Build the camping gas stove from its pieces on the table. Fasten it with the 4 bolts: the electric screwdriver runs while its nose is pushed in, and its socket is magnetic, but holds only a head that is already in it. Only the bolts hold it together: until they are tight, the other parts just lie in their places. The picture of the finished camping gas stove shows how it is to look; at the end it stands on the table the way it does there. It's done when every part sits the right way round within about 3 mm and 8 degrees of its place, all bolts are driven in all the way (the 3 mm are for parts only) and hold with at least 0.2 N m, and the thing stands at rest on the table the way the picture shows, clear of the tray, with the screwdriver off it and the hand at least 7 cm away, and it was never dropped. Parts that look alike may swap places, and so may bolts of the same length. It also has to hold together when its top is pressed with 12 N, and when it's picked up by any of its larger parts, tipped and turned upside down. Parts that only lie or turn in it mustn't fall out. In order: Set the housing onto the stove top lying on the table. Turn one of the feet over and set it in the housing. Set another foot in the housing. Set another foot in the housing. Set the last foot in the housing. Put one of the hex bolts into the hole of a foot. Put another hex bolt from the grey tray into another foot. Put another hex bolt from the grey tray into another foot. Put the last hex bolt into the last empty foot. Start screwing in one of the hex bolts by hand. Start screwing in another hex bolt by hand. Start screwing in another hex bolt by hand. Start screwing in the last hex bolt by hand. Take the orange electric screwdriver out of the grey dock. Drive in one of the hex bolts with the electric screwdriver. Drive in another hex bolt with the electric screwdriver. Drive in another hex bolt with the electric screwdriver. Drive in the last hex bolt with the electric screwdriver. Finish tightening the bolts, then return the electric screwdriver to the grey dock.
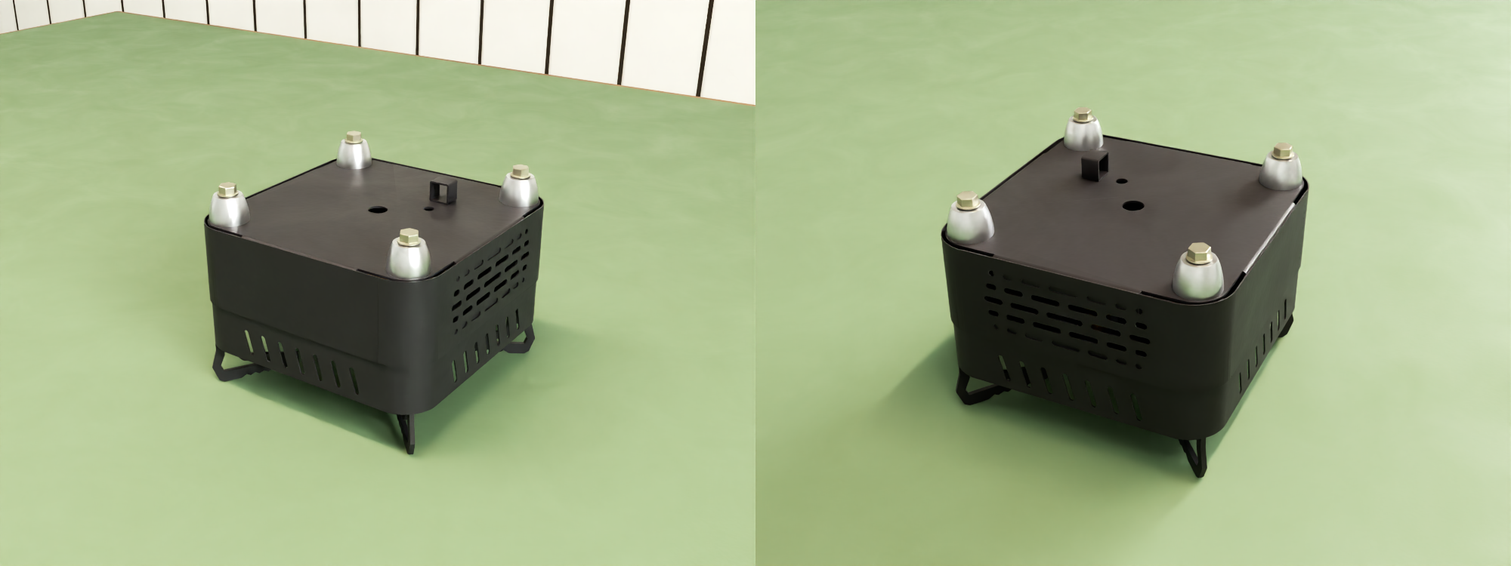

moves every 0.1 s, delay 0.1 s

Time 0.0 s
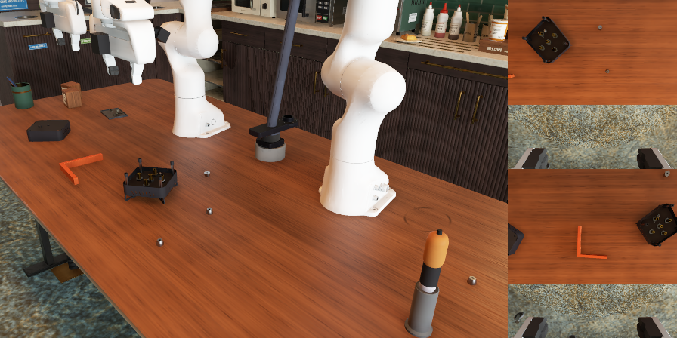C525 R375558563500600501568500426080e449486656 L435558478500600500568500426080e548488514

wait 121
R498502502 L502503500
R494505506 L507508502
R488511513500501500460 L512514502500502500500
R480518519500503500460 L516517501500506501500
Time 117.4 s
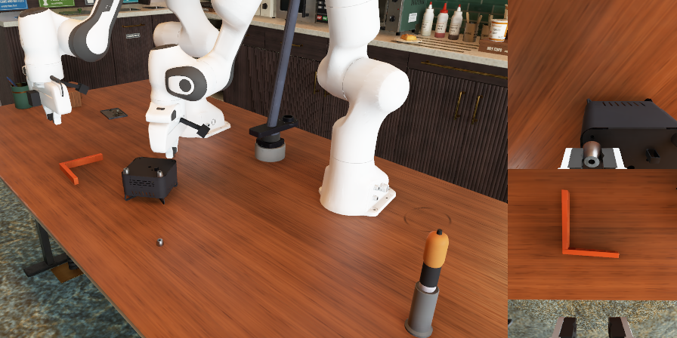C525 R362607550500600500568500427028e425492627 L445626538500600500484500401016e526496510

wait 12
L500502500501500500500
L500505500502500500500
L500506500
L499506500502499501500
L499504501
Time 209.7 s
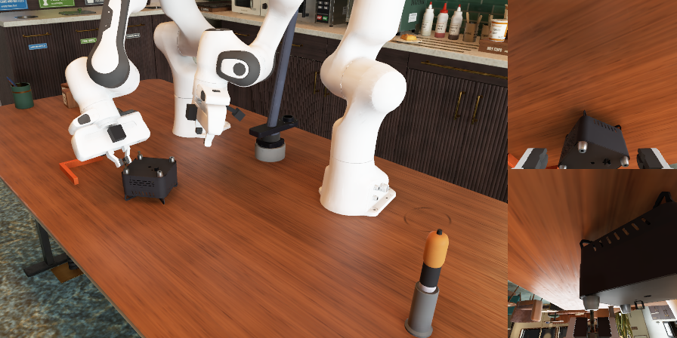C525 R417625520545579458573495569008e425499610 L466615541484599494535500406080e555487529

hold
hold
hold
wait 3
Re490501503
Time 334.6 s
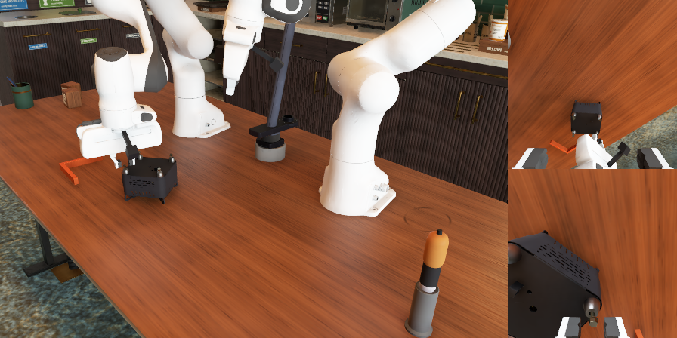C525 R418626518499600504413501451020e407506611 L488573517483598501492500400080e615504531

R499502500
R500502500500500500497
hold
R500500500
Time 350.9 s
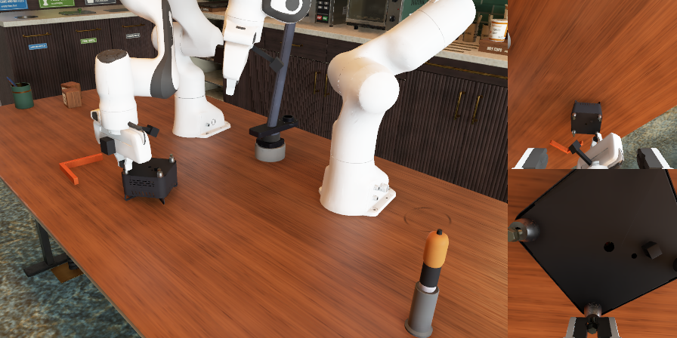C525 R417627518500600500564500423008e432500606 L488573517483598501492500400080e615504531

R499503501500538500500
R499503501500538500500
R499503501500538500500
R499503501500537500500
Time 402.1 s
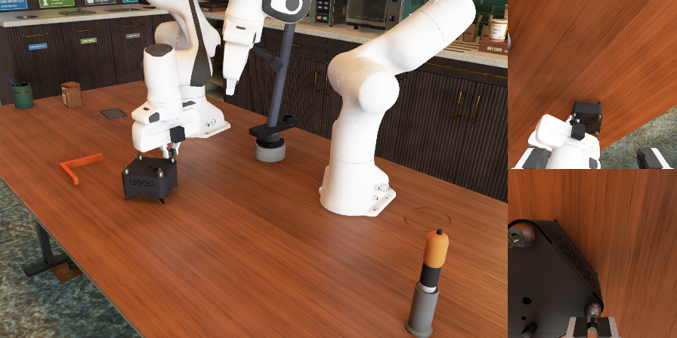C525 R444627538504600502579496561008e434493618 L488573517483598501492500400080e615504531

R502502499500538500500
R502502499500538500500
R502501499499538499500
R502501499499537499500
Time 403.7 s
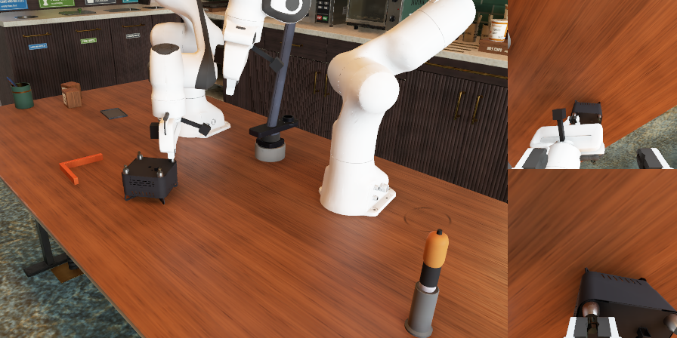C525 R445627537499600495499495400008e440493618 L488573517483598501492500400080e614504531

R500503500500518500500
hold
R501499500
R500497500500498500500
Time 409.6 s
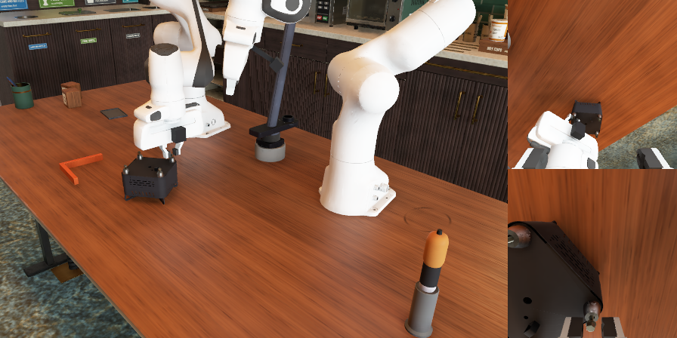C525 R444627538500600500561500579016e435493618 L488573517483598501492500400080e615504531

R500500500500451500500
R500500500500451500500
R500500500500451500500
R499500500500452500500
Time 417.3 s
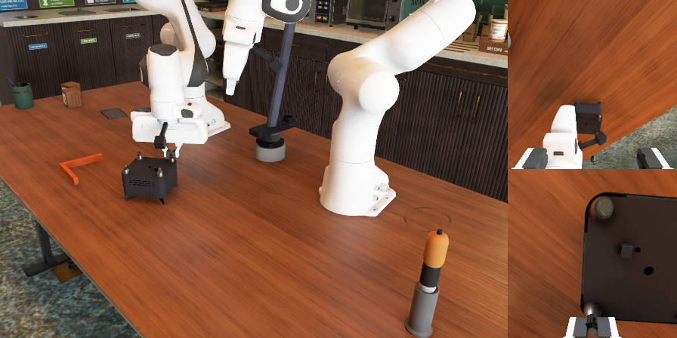C525 R444627537501600499403501524008e426495618 L488573517483598501492500400080e614504531

R501502501500538500500
R501503501500538499500
R501503501500538499500
R501502501500538500500
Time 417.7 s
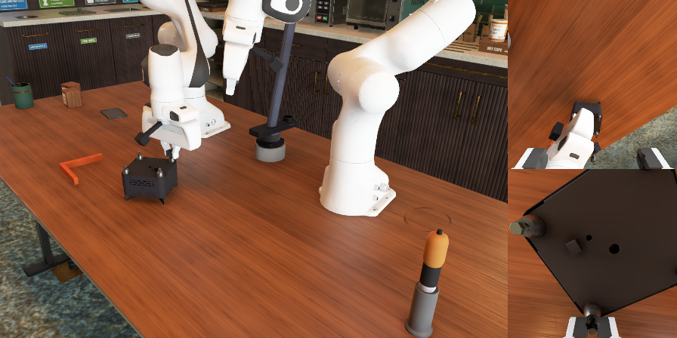C525 R444627538500600498427501568008e429494618 L488573517483598501492500400080e614504531

R501502501500538500500
R501502500500538500500
R501502500501538499500
R501502500500538499500
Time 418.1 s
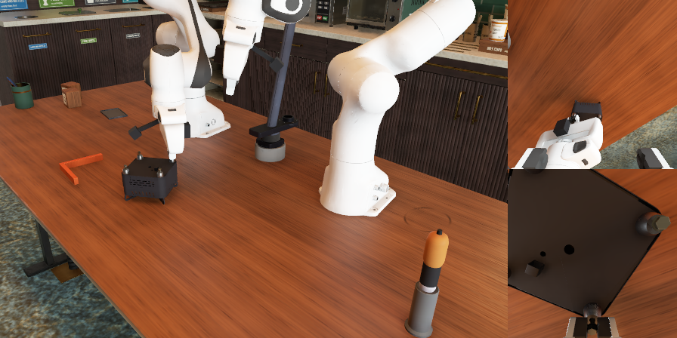C525 R444627538499600499484501599008e432494618 L488573517483598501492500400080e614504531

R502502500500538500500
R502502500500537500500
R501502500500537499500
R501502500500537499500
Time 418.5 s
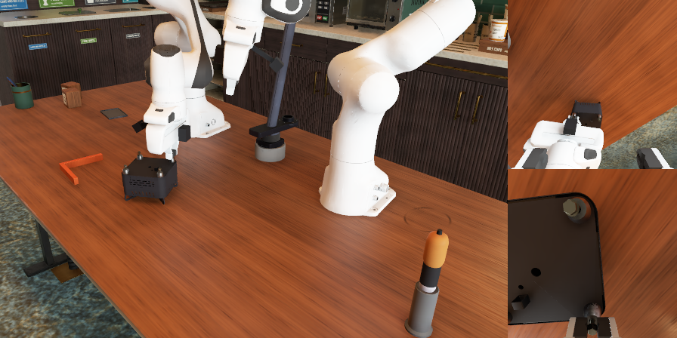C525 R444627538498600499533501594008e434494618 L488573517483598501492500400080e614504531

R501502500500538500500
R501503500500538500500
R501502500500538499500
R501502500500538499500
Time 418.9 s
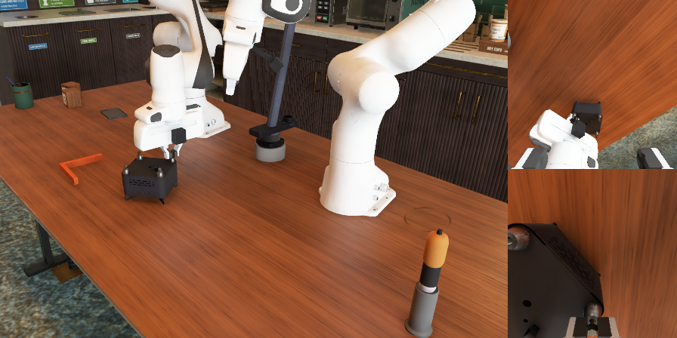C525 R444627538498600500579501561008e436494617 L488573517483598501492500400080e615504531

R501502499500538500500
R501502499500538500500
R501502500500538500500
R500502500500538500500
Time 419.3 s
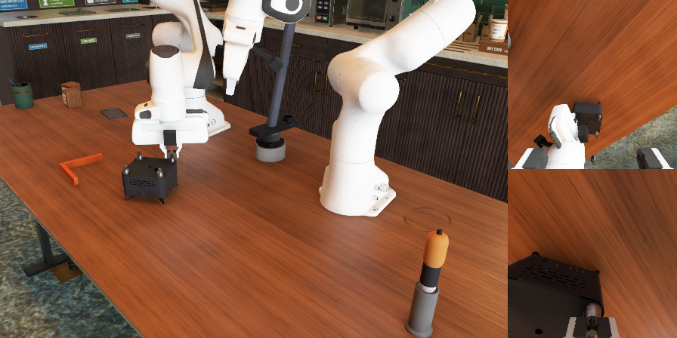C525 R445627538499600502600501500008e437494617 L488573517483598501492500400080e615504531

R500501500500538500500
R500502500500538500500
R500502500500538500500
R500502500500537499500
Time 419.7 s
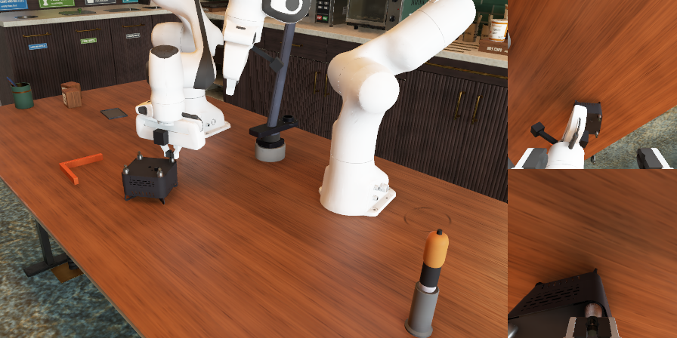C525 R444628538499600502587502451008e438493617 L488573517483598501492500400080e615504531

R500502500500537499500
R500502500500537500500
R500502500500536500500
R500503500500536500500
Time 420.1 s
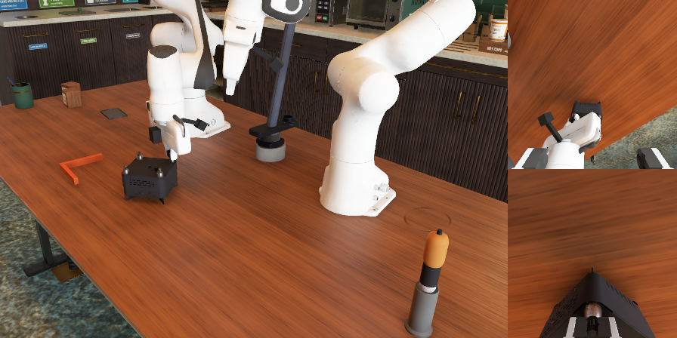C525 R444628538500600502547501412008e440493617 L488573517483598501492500400080e615504531

R500503500500537500500
R500503500500537500500
R500503500500534500500
R500502500500531499508
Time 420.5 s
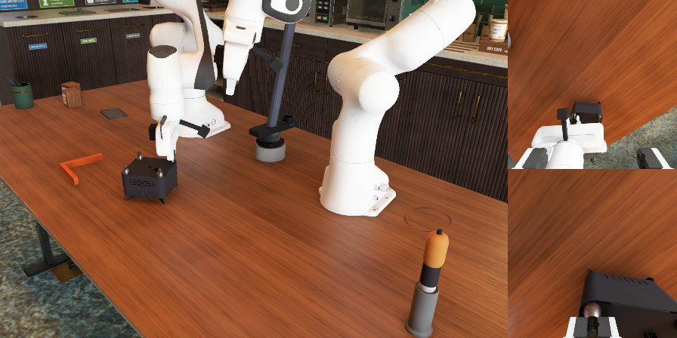C525 R444628538501600501493501400008e441493617 L488573517483598501492500400080e615504531

R500502500500521499500
R500502500500508500500
R501499500
R500496500
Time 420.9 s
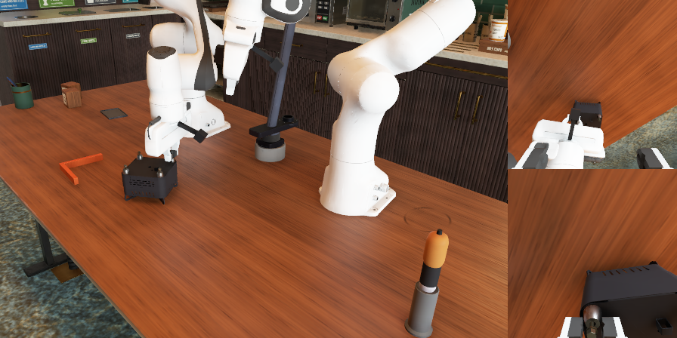C525 R444628538501600501469501405016e441494617 L488573517483598501492500400080e615504531

R500496500499492500500
R500498500499481501500
R500499500500471501500
R500499500500465501500
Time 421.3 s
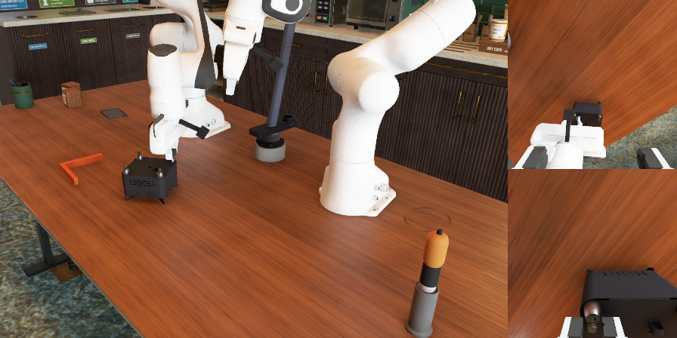C525 R445627538500600500488500401016e441493618 L488573517483598501492500400080e615504531

R500499500500463501500
R500500500500463501500
R500500500500463500500
R500500500500463500500
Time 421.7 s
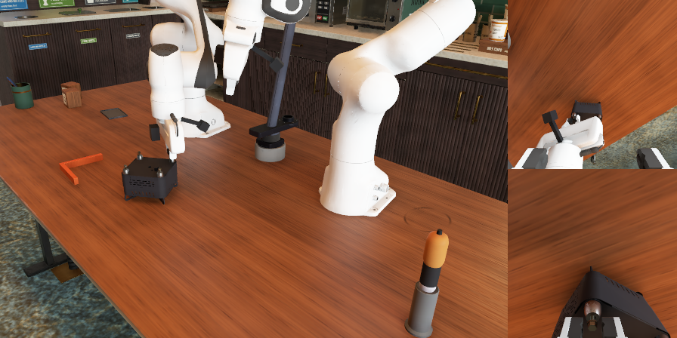C525 R445627538500600500549500413016e440493618 L488573517483598501492500400080e615504531

R500500500500463500500
R500500500500463500500
R500500500500463500500
R500500500500463500500
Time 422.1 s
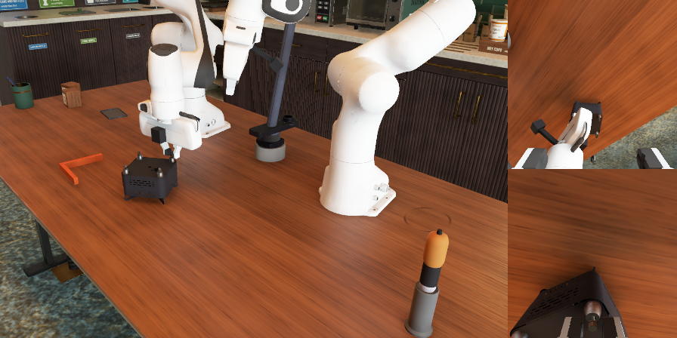C525 R445627538500600500589500454016e439493618 L488573517483598501492500400080e615504531

R500500500500463500500
R500500500500464500500
R500500500500464500500
R501500500500466500500
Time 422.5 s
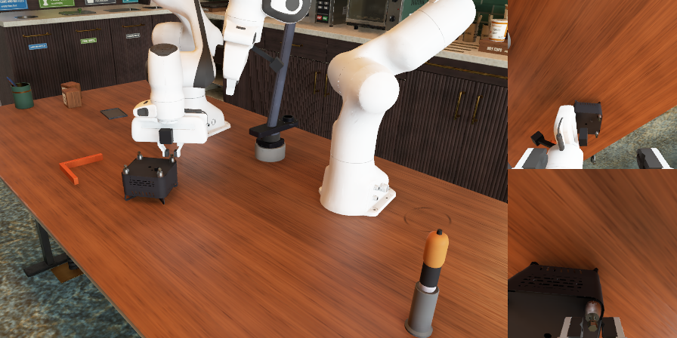C525 R445627538500600500600500501016e438493618 L488573517483598501492500400080e615504531

R500500500500471500500
R500500500500481500500
hold
hold
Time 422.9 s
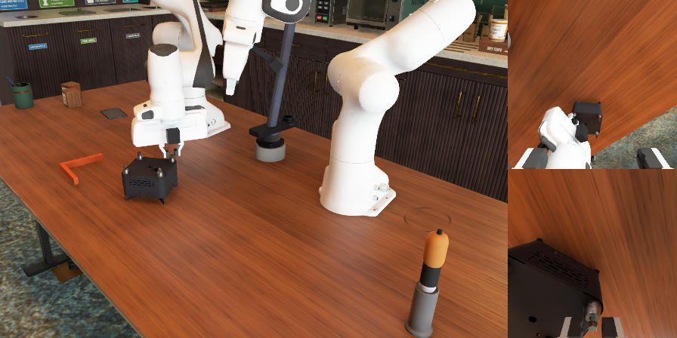C525 R445627538500600500593499538016e437493618 L488573517483598501492500400080e615504531

hold
hold
hold
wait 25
R500500500499500500497
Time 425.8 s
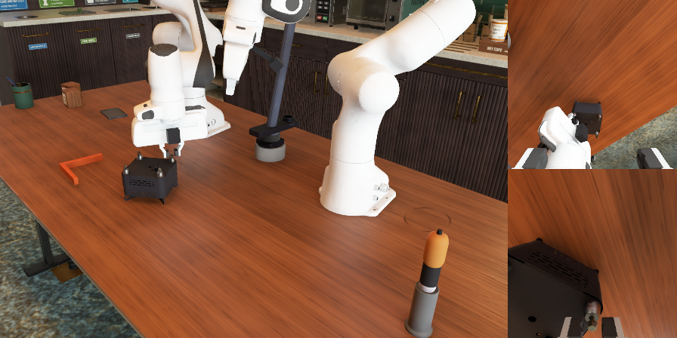C525 R445627538500600500593499537016e437493618 L488573517483598501492500400080e615504531

hold
hold
R500500500500500500497
hold
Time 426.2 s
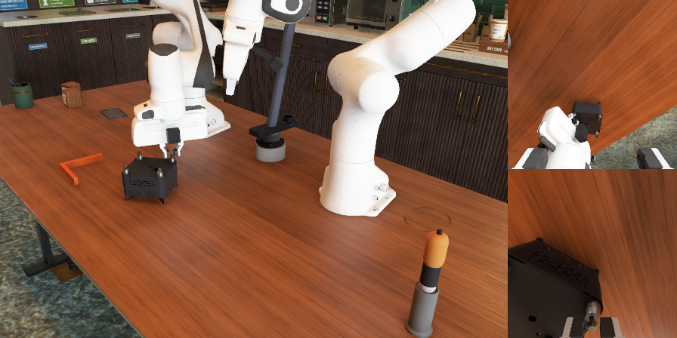C525 R445627538500600499593500537011e437493618 L488573517483598501492500400080e615504531

R500500500501500500497
hold
R500501500
R500502500
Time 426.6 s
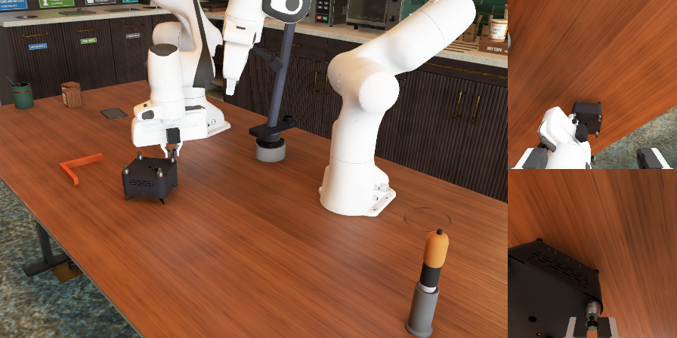C525 R445627538500600500593499537008e437493618 L488573517483598501492500400080e615504531

R500503500
hold
R500502500
R500502500500506500500
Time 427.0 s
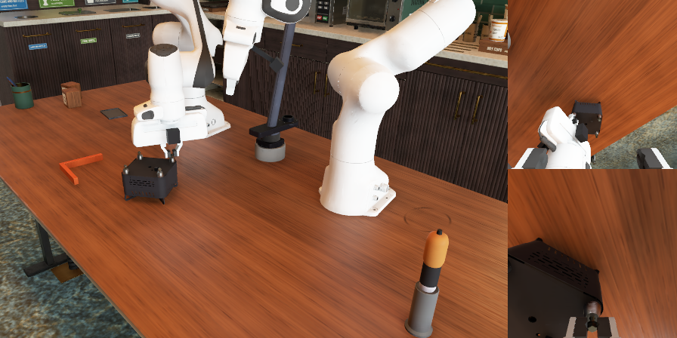C525 R445627538500600500593500537008e437493618 L488573517483598501492500400080e615504531

R500502500500516500500
R500502500500526500500
R500501500500534500500
R500502500500537500500
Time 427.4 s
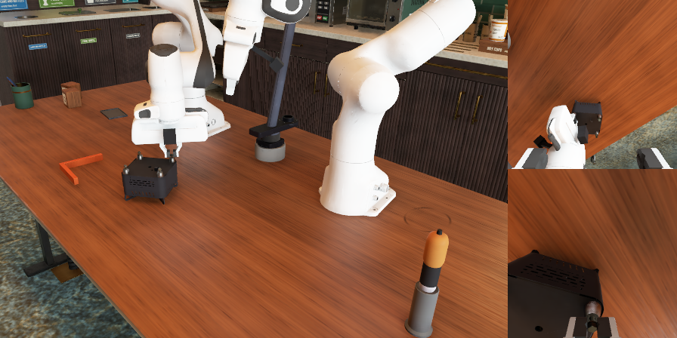C525 R445627538500600500600500509008e437493618 L488573517483598501492500400080e615504531

R500502500500537500500
R500502500500537500500
R500502500500537500500
R500502501500537500500
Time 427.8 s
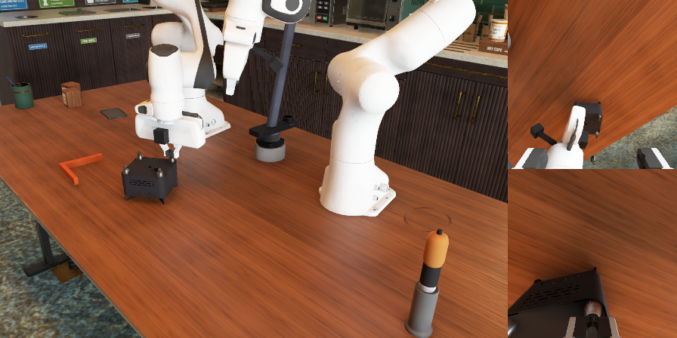C525 R444627537500600500589500454009e439493618 L488573517483598501492500400080e615504531

R500502501500537500500
R500502501500537499500
R500503501500537499500
R500503501500536500500
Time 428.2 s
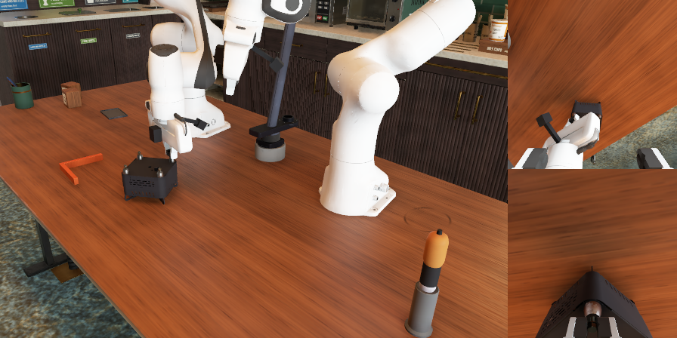C525 R444627537500600500550500413008e440493618 L488573517483598501492500400080e615504531

R500503501501536500500
R500503501501537499500
R500503501500535499500
R500503501500530500500
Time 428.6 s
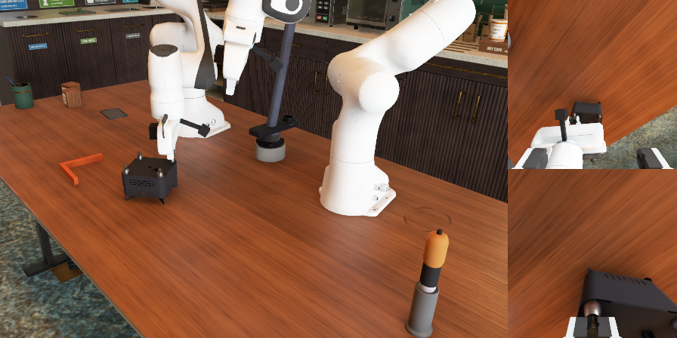C525 R444627538500600500490500400009e441493618 L488573517483598501492500400080e615504531

R500503501500521500507
hold
hold
R500499500500500500500
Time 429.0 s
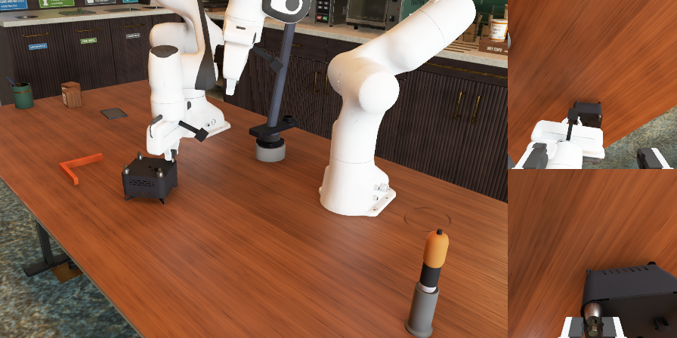C525 R444628538500600500472500404016e442493617 L488573517483598501492500400080e615504531

R500496499500494500500
R500497499500483500500
R500498500500473500500
R500499500500466500500
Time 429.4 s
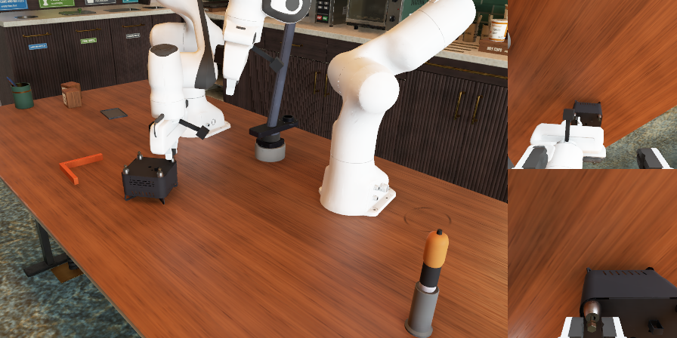C525 R444627538500600500489500401016e441493618 L488573517483598501492500400080e615504531

R500499500500463500500
R500500500500463500500
R500500500500463501500
R500500499500463501500
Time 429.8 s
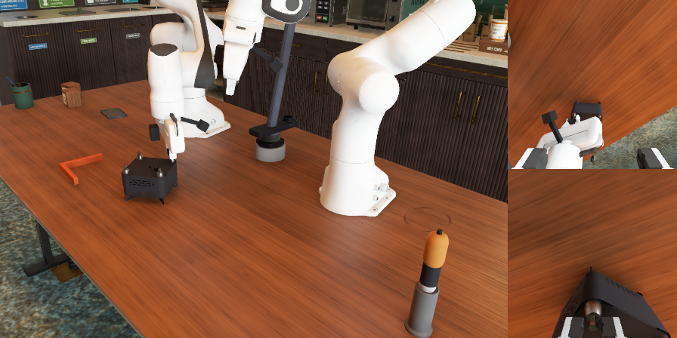C525 R444627538500600500549500413016e440493618 L488573517483598501492500400080e615504531

R500500499500463500500
R500500500500463500500
R500500500500463500500
R500500500500463500500
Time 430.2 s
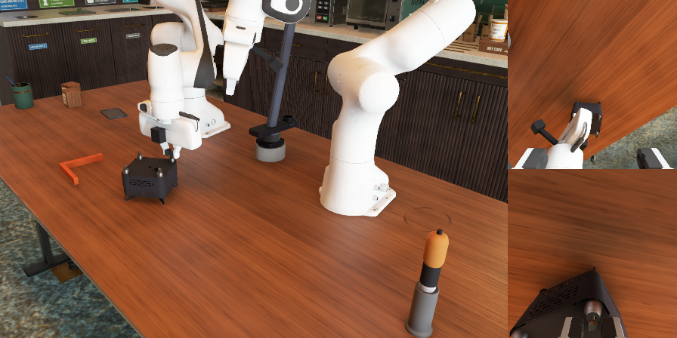C525 R445627538500600500589500454016e439493618 L488573517483598501492500400080e615504531

R500500500500464500500
R501500500500464501500
R501500500500463501500
R500500500500465500500
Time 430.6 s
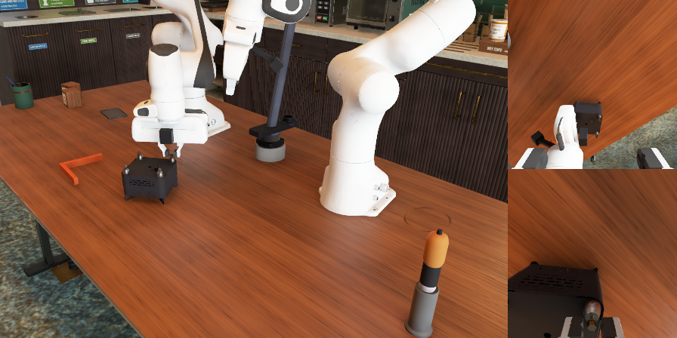C525 R445627538500600500600500502016e438493618 L488573517483598501492500400080e615504531

R500500500500470500500
R500500500500479500500
R500500500500491500500
hold
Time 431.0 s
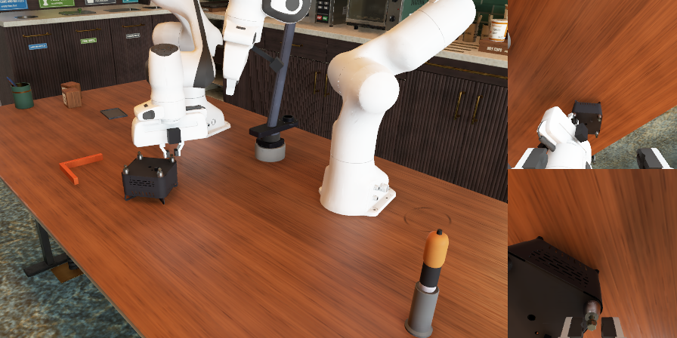C525 R445627538500600500591500540016e437493618 L488573517483598501492500400080e615504531

hold
hold
hold
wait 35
R500499500500497500504 L500500498
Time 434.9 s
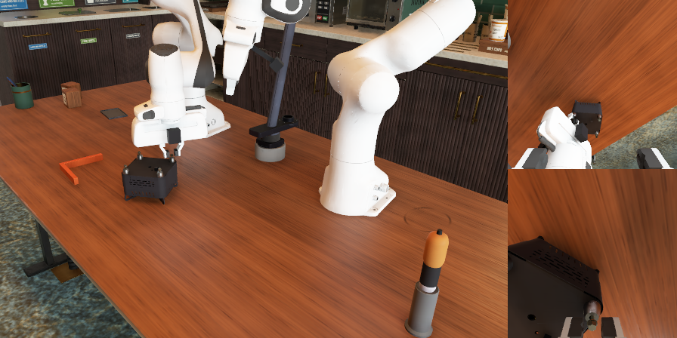C525 R445627538500600500592500540016e437493618 L488573517483598501492500400080e615504531

R500496500500488500500 L500500492
R500492500500477500500 L500500483500500500494
R500487500500464500500 L499501469
R498485500500456500500 L498502458499499499500
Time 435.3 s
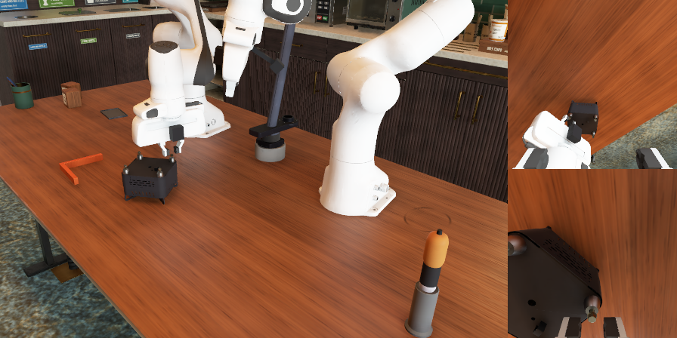C525 R445624538500600500579500562020e437493619 L487573512482598501492500400074e614504531

R493489500500453500500 L500501451499498499494
R486495503500453501500 L503499448498497499500
R477497504500454501500 L504500448498497498494
R471497504500455500500 L504502450498497498500
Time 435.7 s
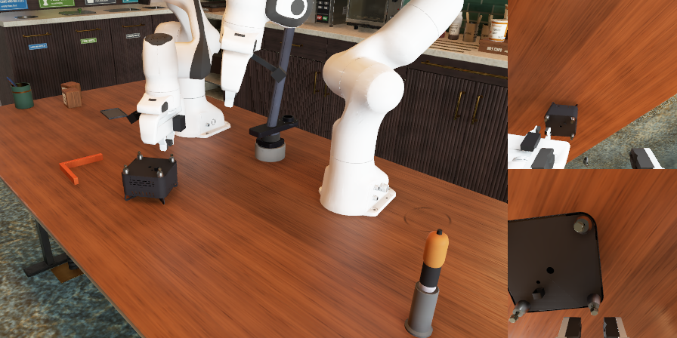C525 R439620539500600500510500599020e437491624 L488573488485599500495499400062e605498533

R468498504500455500500 L507501451498497498494
R469498505500455500500 L511499453498497498500
R473498505500455501500 L515500453498497498500
R479499505500454501500 L519502452498497498500
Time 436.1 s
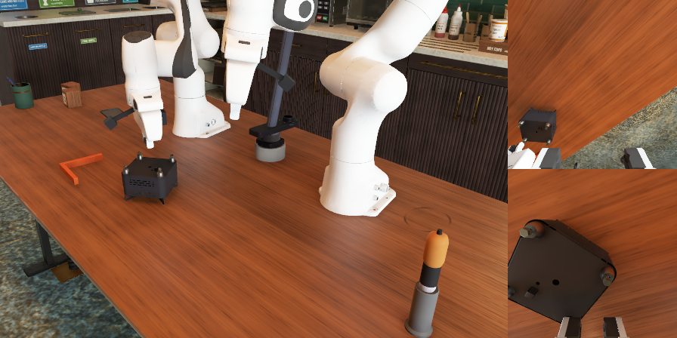C525 R427619540501600500452501588020e436490626 L492573470487599498498498400056e599495532

R485500504501453501500 L524503453498497497500
R490500503501453501500 L527503455498496497500
R496500501500453500500 L530505457499496498503
R499500501500454500500 L533505457499497498500
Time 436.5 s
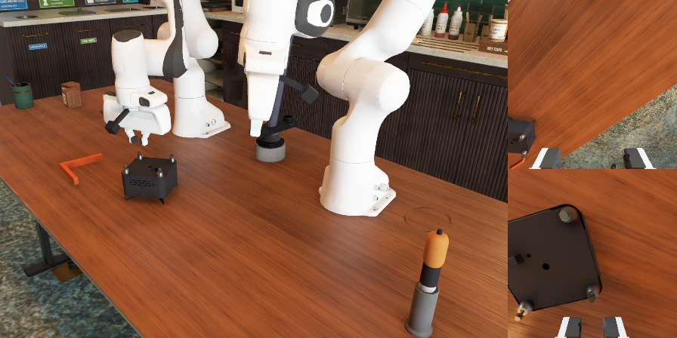C525 R421619541500600500406500534020e434490627 L503575450490599496503496400056e594492531

R500500501500462501500 L535507459499497498500
R500499501500471501500 L535507461500497497495
R500499500500484500500 L538506463500496497500
R499500500 L541504464500496498500
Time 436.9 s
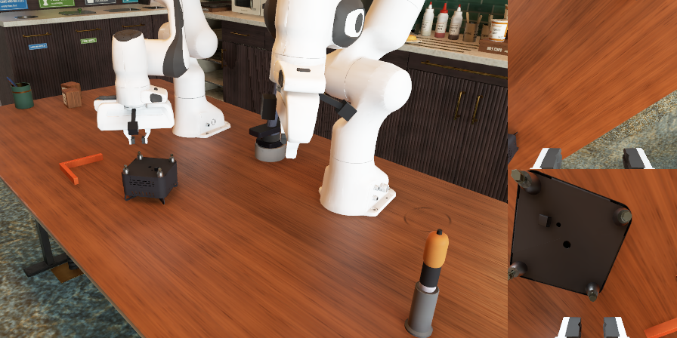C525 R421619542500600500402500480020e434490627 L520578431494600496507497400054e588490527

L544504466500496498500
L546504468500497497500
L547505472500497498500
L548507476501497498500
